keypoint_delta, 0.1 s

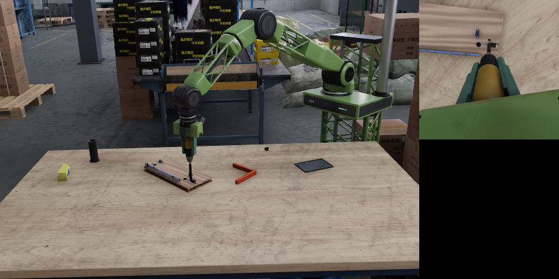R -107 695 1613, -1 100 -1, 90 0 -45, 34. Base. Camera 845, -1 37 93, 100 3 0

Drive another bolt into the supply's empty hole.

R500503500509500495491500504 B500500500
